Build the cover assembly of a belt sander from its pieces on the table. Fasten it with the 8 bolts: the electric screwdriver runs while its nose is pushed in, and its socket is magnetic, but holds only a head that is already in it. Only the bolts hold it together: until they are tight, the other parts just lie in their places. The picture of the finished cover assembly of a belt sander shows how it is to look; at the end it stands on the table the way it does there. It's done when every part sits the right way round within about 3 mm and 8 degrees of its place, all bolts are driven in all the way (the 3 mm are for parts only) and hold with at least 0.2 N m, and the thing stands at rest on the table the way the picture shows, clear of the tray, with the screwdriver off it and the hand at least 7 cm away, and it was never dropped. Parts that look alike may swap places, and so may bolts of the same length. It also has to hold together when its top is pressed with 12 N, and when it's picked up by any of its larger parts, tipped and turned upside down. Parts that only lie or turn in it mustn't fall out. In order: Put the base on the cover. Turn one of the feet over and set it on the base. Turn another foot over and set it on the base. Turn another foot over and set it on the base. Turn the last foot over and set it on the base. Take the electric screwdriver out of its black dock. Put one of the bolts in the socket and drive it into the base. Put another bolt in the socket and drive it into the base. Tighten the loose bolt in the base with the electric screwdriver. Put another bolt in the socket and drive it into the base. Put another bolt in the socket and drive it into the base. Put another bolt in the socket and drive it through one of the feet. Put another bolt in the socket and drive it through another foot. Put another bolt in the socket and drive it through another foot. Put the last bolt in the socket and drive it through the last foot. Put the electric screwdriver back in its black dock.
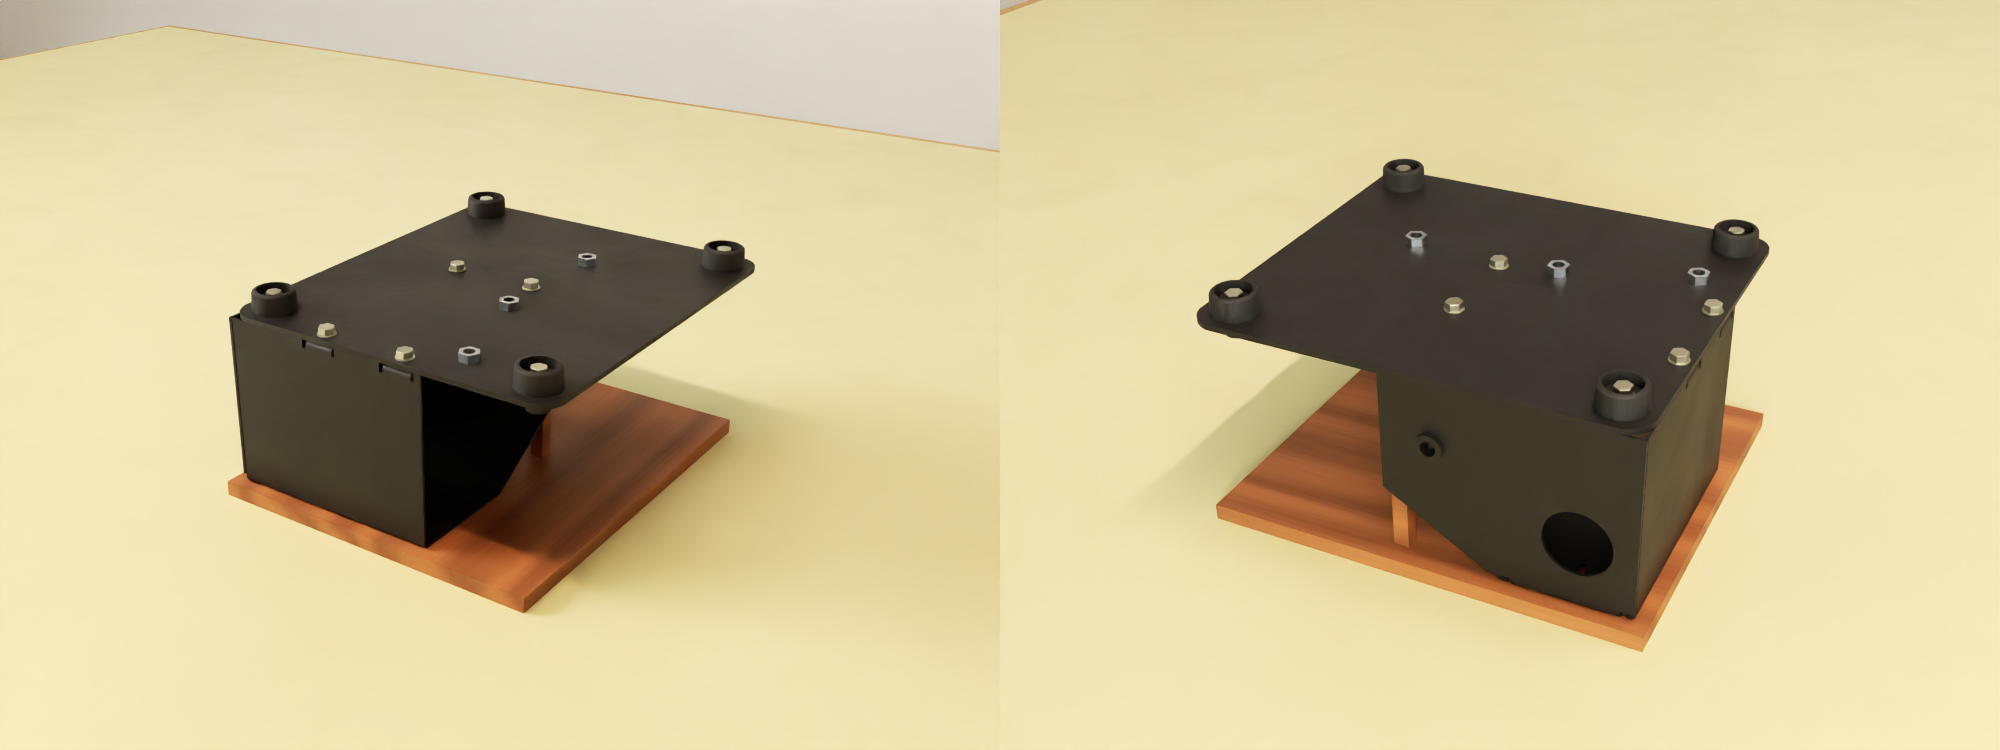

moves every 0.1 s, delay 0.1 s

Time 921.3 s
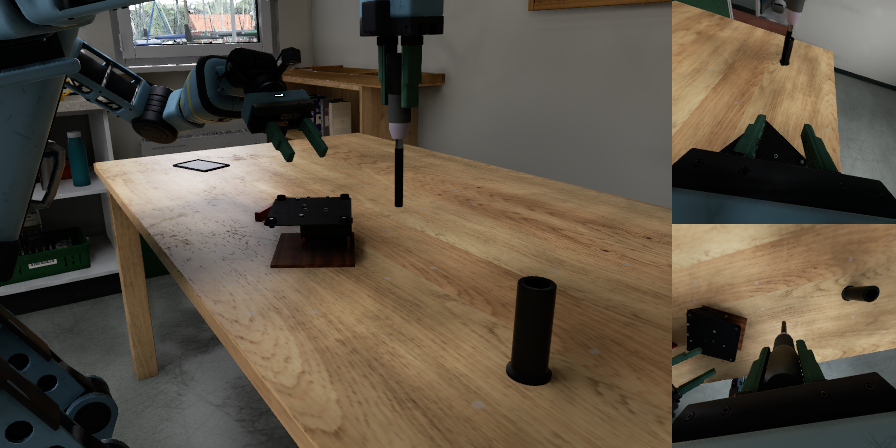C518 R520521431501600501549500413035e489479361 L488544469546556432417500444050e406537552

hold
hold
hold
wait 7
R501499498
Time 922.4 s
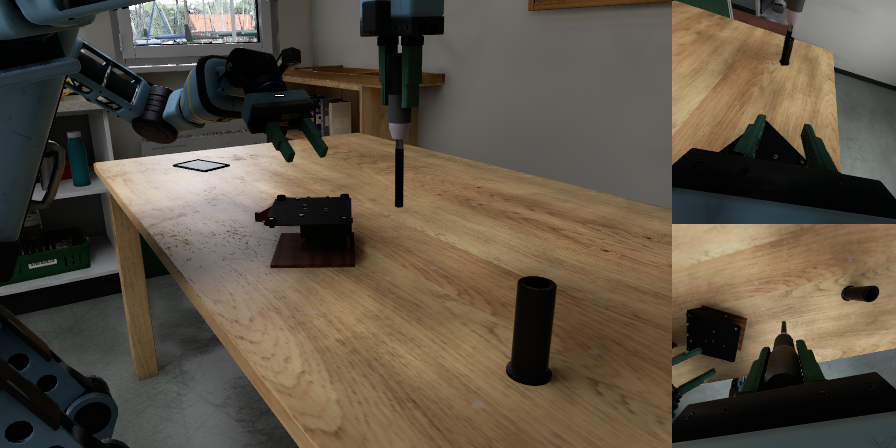C518 R520521431501600501549500413035e489479361 L488544468546557432417500444050e406537552

R504499494
R508498487
R514498478
R520497469
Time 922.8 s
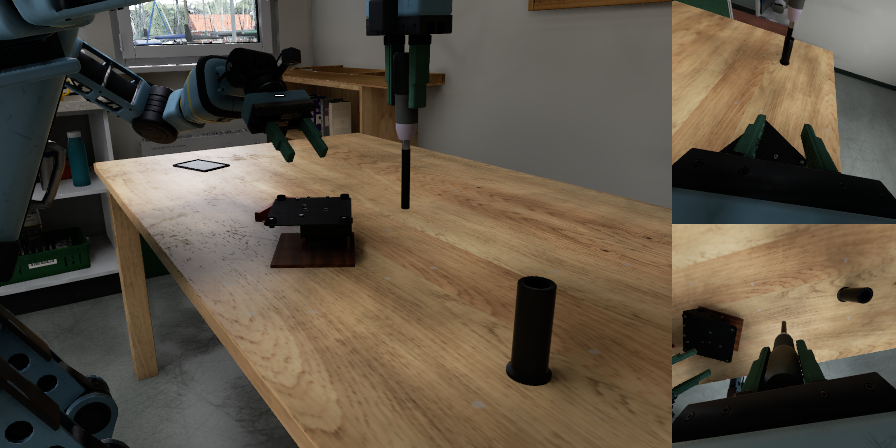C518 R524521425501600501549500413035e487480358 L488544468546556432417500444050e406537552

R525497462
R527496459
R527496458
R527496459
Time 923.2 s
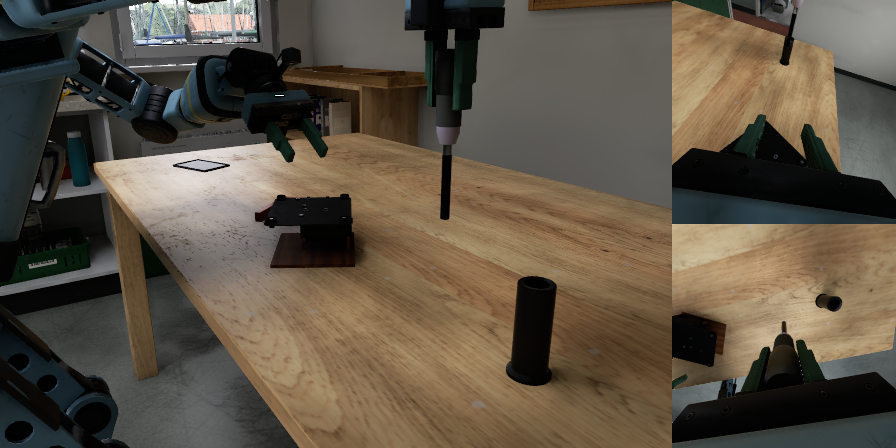C518 R535519408501600501549501413035e483481352 L488544468546556432417500444050e406537552

R527498460
R526499462e497497496
R523501464
R520502470
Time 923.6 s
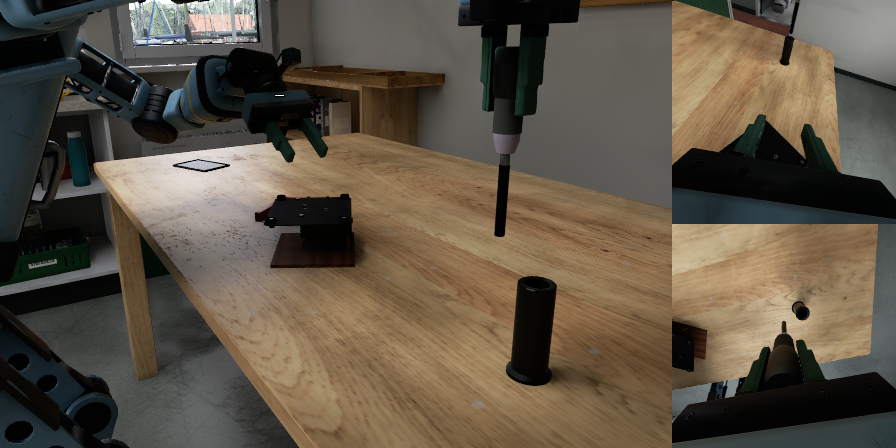C518 R546519391500600501549501413035e482480350 L488544468546557432417500444050e406537552

R515505478
R510505487
R505505494
R501504498
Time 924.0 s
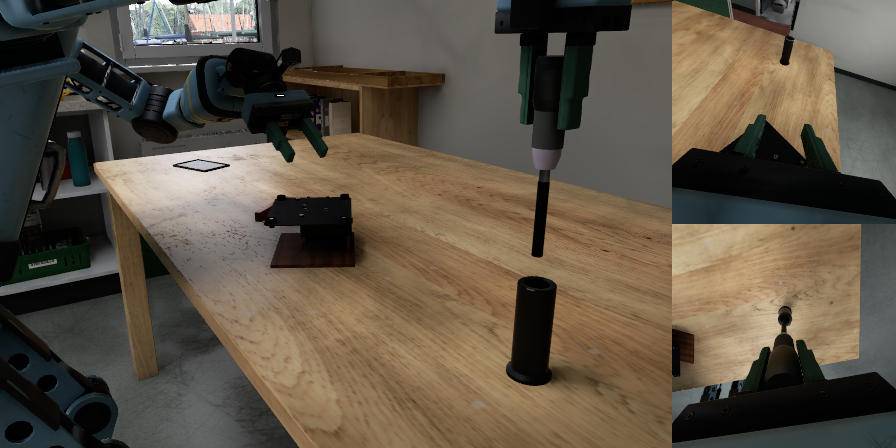C518 R551522384501600501549500413035e482481350 L488544468546557432417500444050e406537552

hold
hold
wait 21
R500500500
R500502500
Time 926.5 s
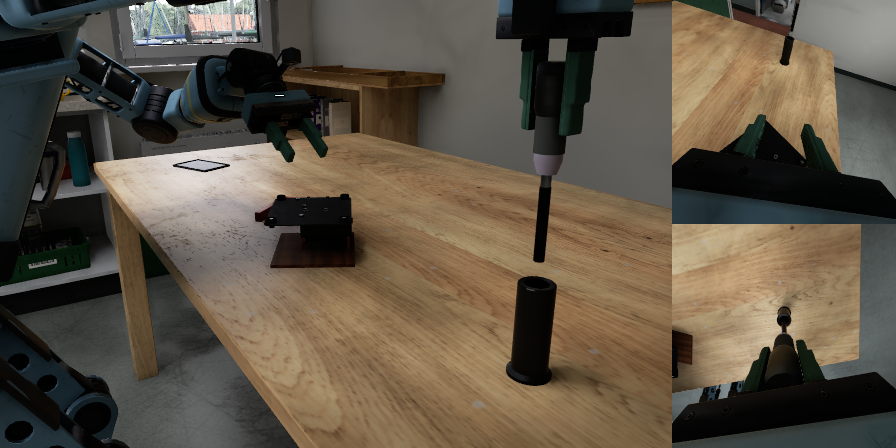C518 R551522384501600501549500413035e482481350 L488544468546557432417500444050e406537552

R500506500
R500513500
R500520500
R499527499
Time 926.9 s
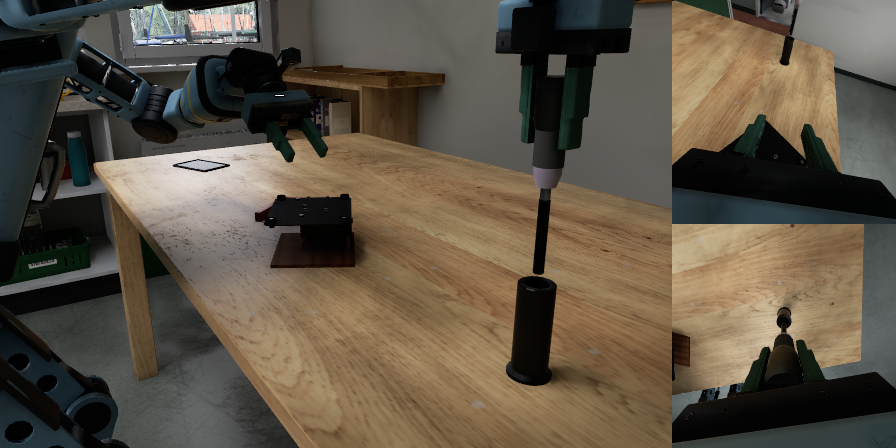C518 R551528383501600501549500413035e482483349 L488544468546557432417500444050e406537552

R499531500
R500533500
R500532500
R500529500
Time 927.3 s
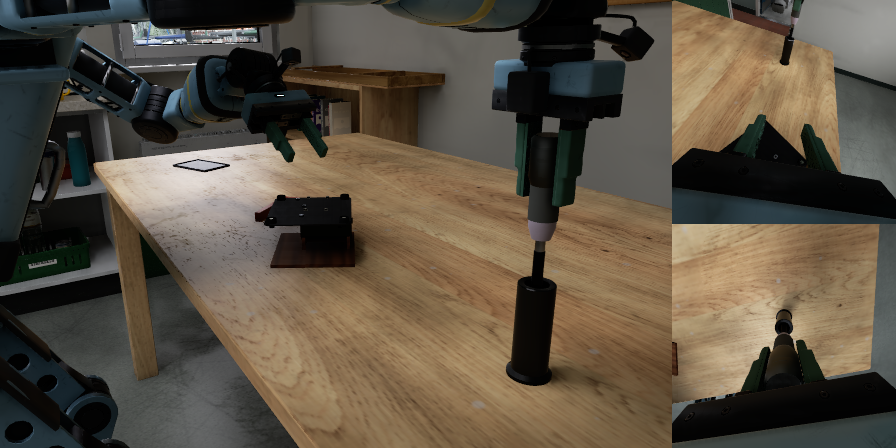C518 R551543383501600501549500413035e481487349 L488544468546557432417500444050e406537552

R500523500
R500517500
R500512500
R500509500
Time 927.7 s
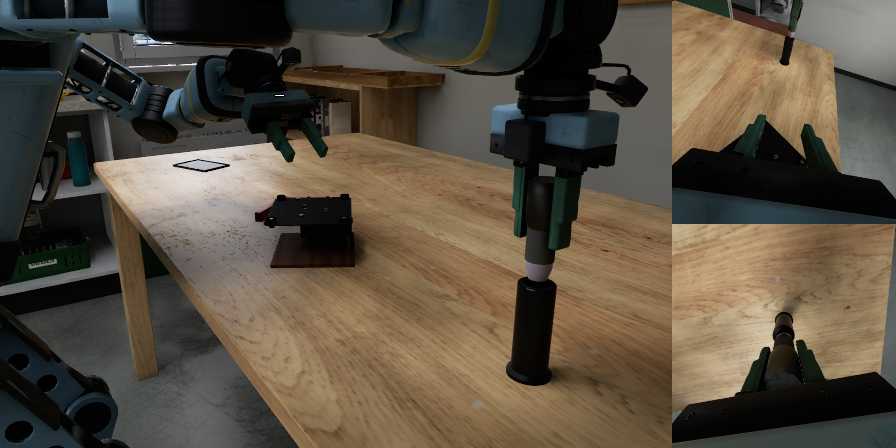C518 R551551383501600501549500413035e482489349 L488544468546557432417500444050e406537552

R500506500
R499504500
R499502501
hold
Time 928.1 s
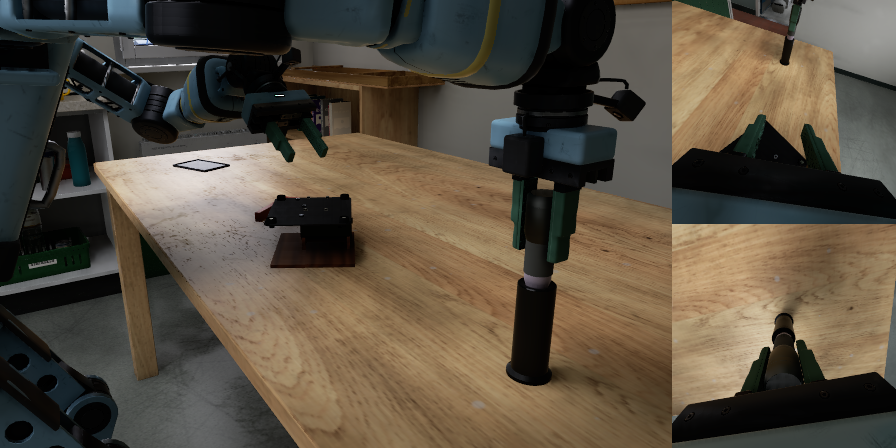C518 R551554384501600501549500413035e482490349 L488544468546557432417500444050e406537552

R500500500
hold
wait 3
R499500500500500500519
hold
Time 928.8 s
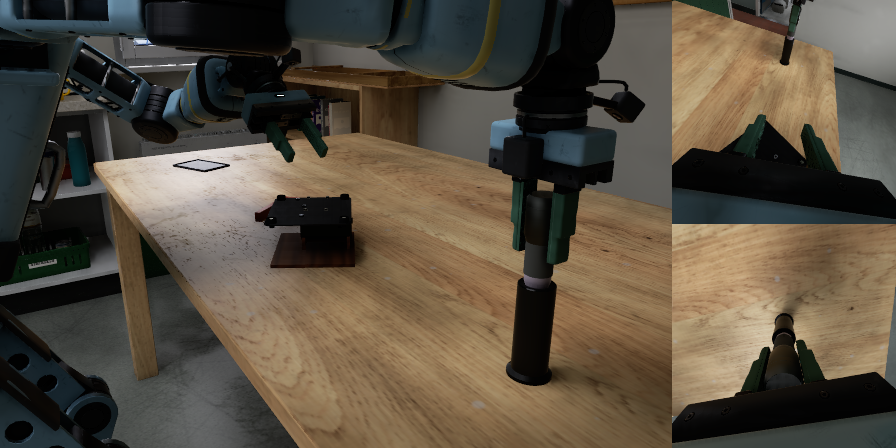C518 R551554384501600501549500413040e482490349 L488544468546557432417500444050e406537552

hold
hold
R500499500
R500493500
R500486500
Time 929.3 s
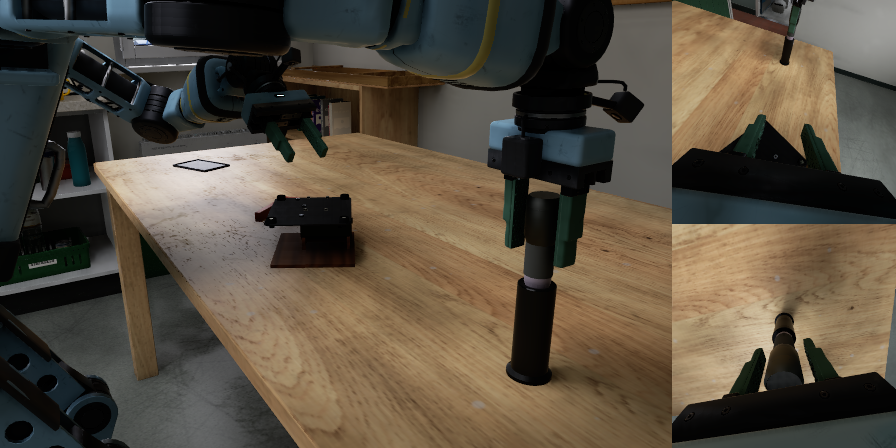C518 R551553384501600501549500413054e481490349 L488544468546557432417500444050e406537552

R500474499e499490498
R499463499
R499458500
R500460500
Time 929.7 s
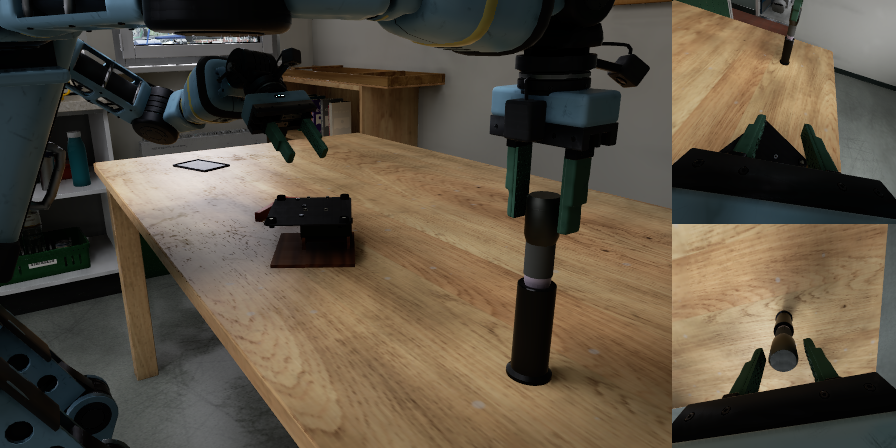C518 R550540383501600501549500413054e481486348 L488544468546556432417500444050e407537552

R501470500
R500481500
R500491500
hold
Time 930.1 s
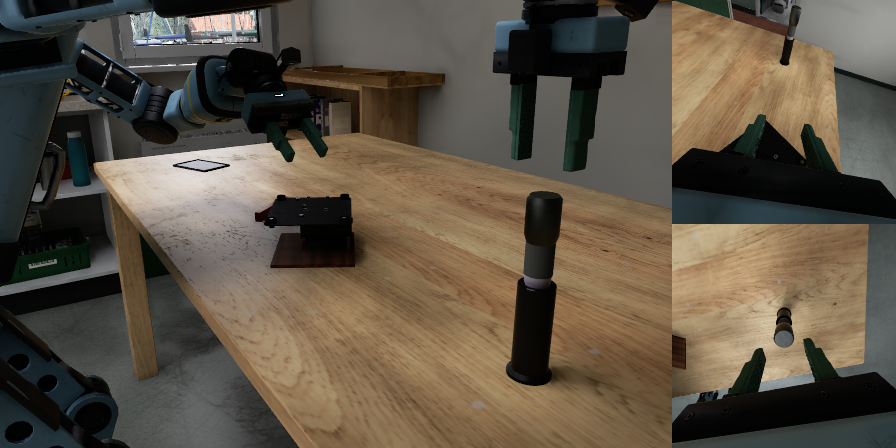C518 R550529383501600501549500413054e481483349 L488544468546556432417500444050e407537552

hold
hold
hold
hold
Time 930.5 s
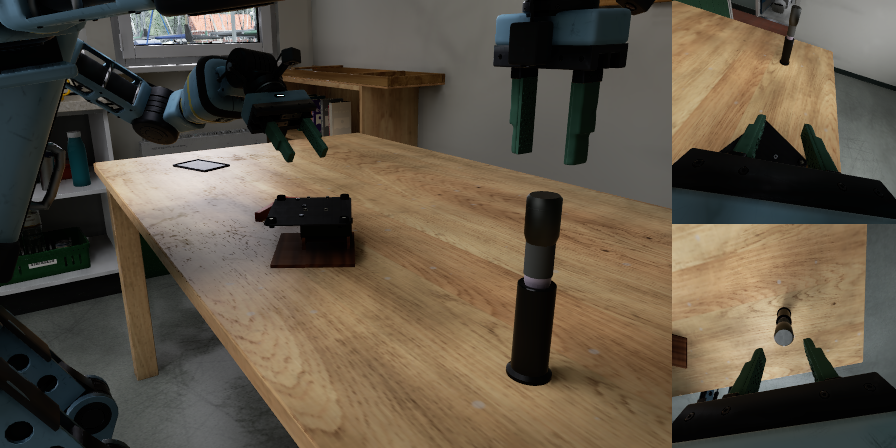C518 R551529383501600501549500413054e481483349 L488544468546556432417500444050e407537552

hold
hold
hold
hold
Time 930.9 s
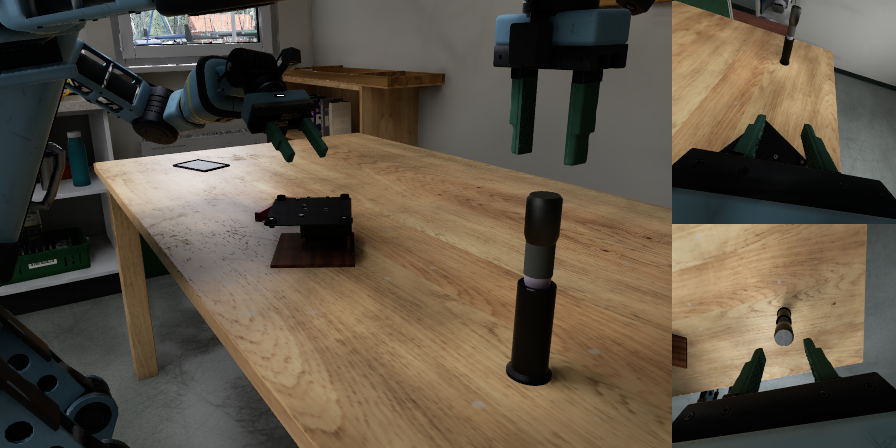C518 R551529383501600501549500413054e481483349 L488544468546556432417500444050e407537552

done
